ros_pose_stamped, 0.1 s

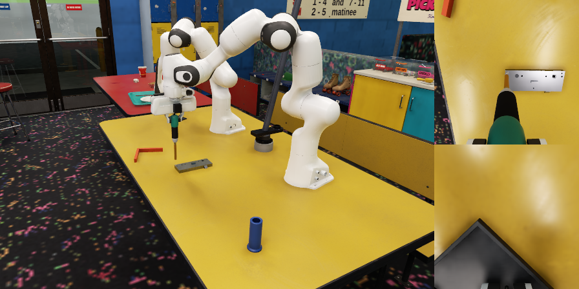R 209 -688 17, 0 0 -100, -93 36 0, 11. L 504 2 240, 1 0 -100, -100 1 -1, 34. Camera 1016 1326 711, -45 -81 -39, -88 48 1
right_pose: {position: {x: 0.2091, y: -0.6875, z: 0.0166}, orientation: {x: -0.568, y: 0.823, z: 0.000, w: 0.001}}
right_gripper: {position: 0.0109}
left_pose: {position: {x: 0.5035, y: 0.0024, z: 0.2405}, orientation: {x: -0.703, y: 0.712, z: -0.005, w: 0.003}}
left_gripper: {position: 0.0342}

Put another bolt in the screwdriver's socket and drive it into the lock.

right_pose: {position: {x: 0.2083, y: -0.6905, z: 0.0166}, orientation: {x: -0.568, y: 0.823, z: -0.001, w: 0.001}}
left_pose: {position: {x: 0.5035, y: 0.0024, z: 0.2414}, orientation: {x: -0.703, y: 0.712, z: -0.005, w: 0.003}}
left_gripper: {position: 0.0003}
